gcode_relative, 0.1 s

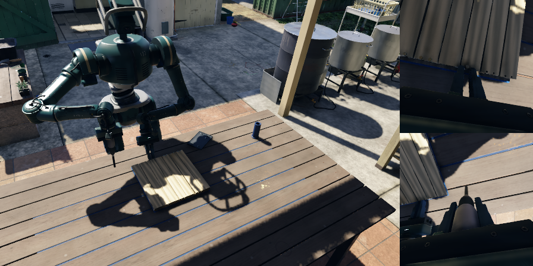R 386 -235 196, 1 0 -100, -6 -100 0, 34. L 362 -31 34, 51 -8 -85, -6 -100 6, 11. Base. Camera 1442 -494 1104, -64 46 -61, 54 84 6

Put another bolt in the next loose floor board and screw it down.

T1 G91 G1 X-0.4 Y17.9 Z-0.3 A0.0 B0.0 C0.0 S24.1
T2 G91 G1 X-1.7 Y0.2 Z3.2 A0.0 B0.0 C0.0 S21.3
